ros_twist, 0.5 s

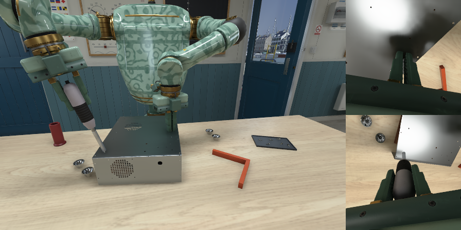R 560 -213 254, -7 24 -97, -33 91 25, 31. L 461 32 120, 0 0 -100, -32 95 0, 5. Base. Camera 981 -32 364, -93 13 -35, 14 99 -1

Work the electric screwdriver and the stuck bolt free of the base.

right_twist: {linear: {x: 0.000, y: 0.000, z: 0.000}, angular: {x: 0.00, y: 0.00, z: 0.00}}
right_gripper: {position: 0.000}
left_twist: {linear: {x: 0.000, y: 0.000, z: 0.000}, angular: {x: 0.00, y: 0.00, z: 0.00}}
left_gripper: {position: 0.003}
cmd_vel: {linear: {x: 0.000, y: 0.000}, angular: {z: 0.000}}
